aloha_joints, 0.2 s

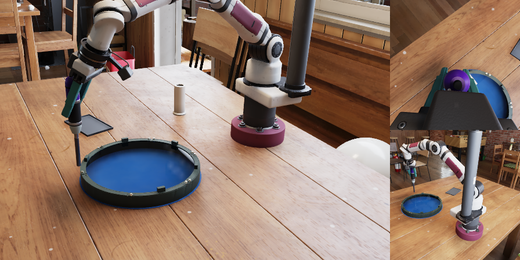R joints -13 48 57 -45 73 46, 585 47 205, 32 -31 -90, -69 -72 0, 30. Camera 787 1018 585, -44 -80 -41, -88 47 3
[-0.234, 0.839, 1.002, -0.787, 1.274, 0.811, 0.38]

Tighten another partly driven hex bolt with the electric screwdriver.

[-0.235, 0.838, 1.006, -0.787, 1.271, 0.814, 0.00]
